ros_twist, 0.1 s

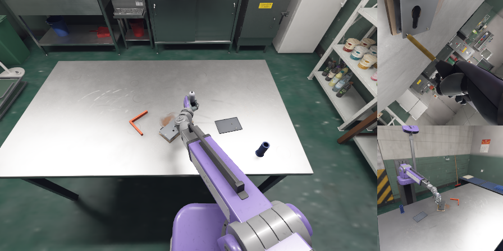R 717 122 155, 61 -78 -11, 76 62 -17, 0, tips 36 65 102, 19 31 74, 5 29 74, -8 26 69, -21 27 69. Base. Head 1 55. Camera 27 173 894, 57 1 -82, 2 -100 0

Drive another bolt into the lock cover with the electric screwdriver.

twist: {linear: {x: 0.000, y: 0.000, z: 0.000}, angular: {x: 0.00, y: 0.00, z: 0.00}}
gripper: {position: 0.000}
thumb: {thumb_x: 0.000, thumb_y: 0.000, thumb_z: 0.000}
index: {index_x: 0.000, index_y: 0.000, index_z: 0.000}
middle: {middle_x: 0.000, middle_y: 0.000, middle_z: 0.000}
ring: {ring_x: 0.000, ring_y: 0.000, ring_z: 0.000}
little: {little_x: 0.000, little_y: 0.000, little_z: 0.000}
cmd_vel: {linear: {x: 0.000, y: 0.000}, angular: {z: 0.00}}
head: {pan: 0.00, tilt: 0.00}
